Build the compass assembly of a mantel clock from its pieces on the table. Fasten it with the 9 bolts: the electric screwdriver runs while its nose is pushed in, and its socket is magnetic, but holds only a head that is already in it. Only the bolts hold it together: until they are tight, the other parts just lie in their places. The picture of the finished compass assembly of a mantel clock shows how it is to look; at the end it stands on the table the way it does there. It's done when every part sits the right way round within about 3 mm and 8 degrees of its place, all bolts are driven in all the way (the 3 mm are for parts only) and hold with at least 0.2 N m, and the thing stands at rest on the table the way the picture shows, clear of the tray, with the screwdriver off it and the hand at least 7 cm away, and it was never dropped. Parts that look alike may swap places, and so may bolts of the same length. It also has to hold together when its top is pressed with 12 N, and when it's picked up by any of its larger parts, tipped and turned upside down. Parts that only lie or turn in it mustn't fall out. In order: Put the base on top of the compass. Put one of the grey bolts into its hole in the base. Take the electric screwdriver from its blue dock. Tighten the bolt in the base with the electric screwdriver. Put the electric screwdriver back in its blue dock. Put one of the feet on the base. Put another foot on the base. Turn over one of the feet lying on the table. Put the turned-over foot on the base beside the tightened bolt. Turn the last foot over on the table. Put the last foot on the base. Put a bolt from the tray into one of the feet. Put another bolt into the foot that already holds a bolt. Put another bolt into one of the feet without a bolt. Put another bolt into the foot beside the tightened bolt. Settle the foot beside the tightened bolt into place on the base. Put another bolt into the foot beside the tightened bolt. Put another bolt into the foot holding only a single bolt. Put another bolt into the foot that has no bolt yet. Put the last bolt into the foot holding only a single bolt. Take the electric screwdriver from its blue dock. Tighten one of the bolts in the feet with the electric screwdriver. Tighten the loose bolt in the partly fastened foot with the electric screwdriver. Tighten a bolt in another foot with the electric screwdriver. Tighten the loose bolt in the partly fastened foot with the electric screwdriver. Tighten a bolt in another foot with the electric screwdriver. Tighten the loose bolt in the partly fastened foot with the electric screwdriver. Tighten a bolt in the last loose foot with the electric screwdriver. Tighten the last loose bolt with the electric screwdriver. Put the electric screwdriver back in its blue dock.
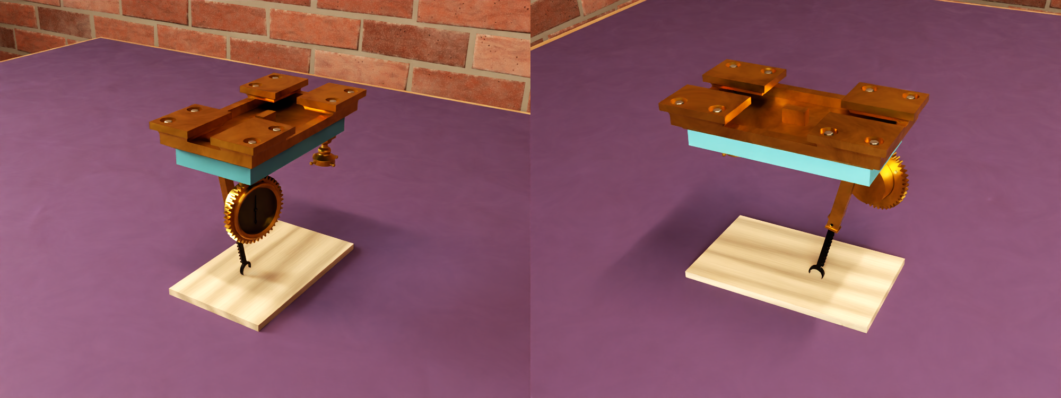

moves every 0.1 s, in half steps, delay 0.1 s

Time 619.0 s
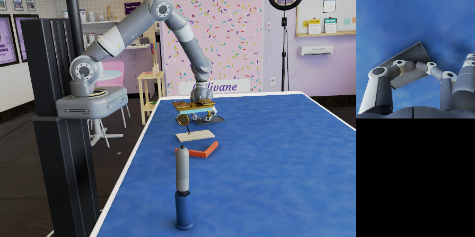C517 R522625652498600502405497531000t500487658i530623659m500510661r470620661e480485599

Rt500502499i500496504m500496498r500499501
Ri500497503r500499500
hold
Ri500499501
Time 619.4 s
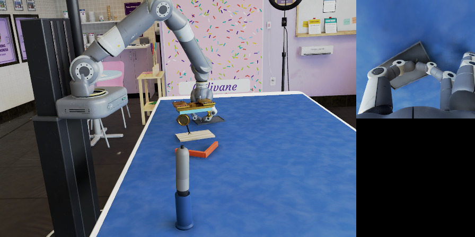C517 R522625652498600502405497531000t500487658i530618663m500510660r470617664e480485599

Rr500495504
hold
Rr500495504
Rr500498501
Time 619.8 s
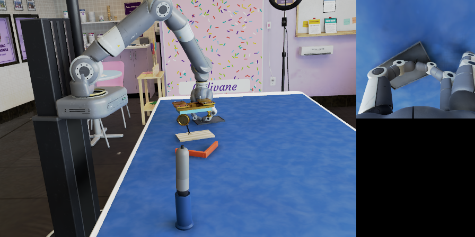C517 R522625652498600502405497531000t500487658i530617664m500510660r470613667e480485599

Rr500500499
R500496500t500503499r500499500
R500488500i500499501m500495498r500497502
R498480499501508498500t500503498i500498501r500496503
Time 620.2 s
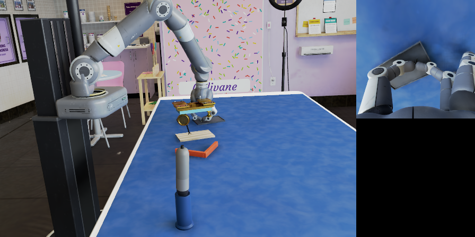C517 R523624652498600502405497531000t500487658i530617664m500510660r470611667e479484598

R496480500504528500500r500496503
R493484501509548500500i500499501m500495497r500497502
R489492499512562497500i500495503
R487494500513570495500
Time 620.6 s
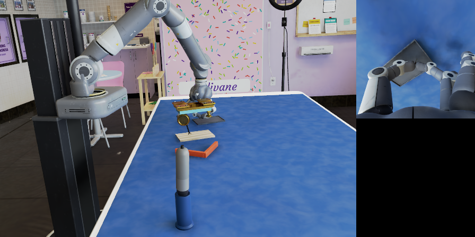C517 R521620652500600507417496555000t500487658i530615665m500510661r470607670e475479597

R484494501511574494500i500497502r500499500
R486494502510574493500i500496502
R487496505511574492500i500496502
R488496503510572489500i500496502
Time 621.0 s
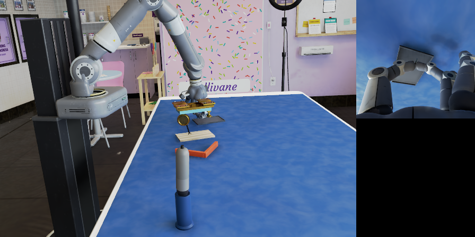C517 R519619652510599513459493591000t500487658i530609669m500510661r470605671e467472603

R489494504505564489500i500498501
R491494505502556490500
R491496505502552490500
R491496505501554489500
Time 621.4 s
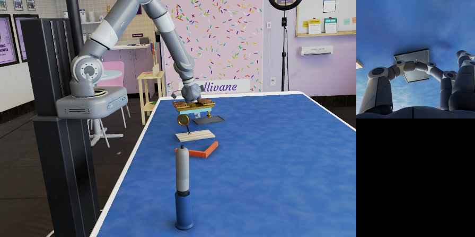C517 R516618653525597508511489599000t500487658i530606671m500510661r470605671e456468618

R489496504498554490500e443500575
R490496507498556490500e449506567
R491496505496558489500e450512569
R492496507494560489500
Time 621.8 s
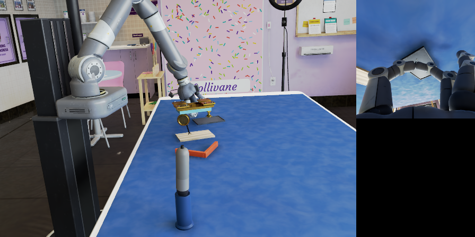C517 R515617653531595497546487588000t500487658i530606671m500510661r470605671e445469633

R489498508493566488500
R488498507493572488500
R488496507490574489500
R490498507486574491500
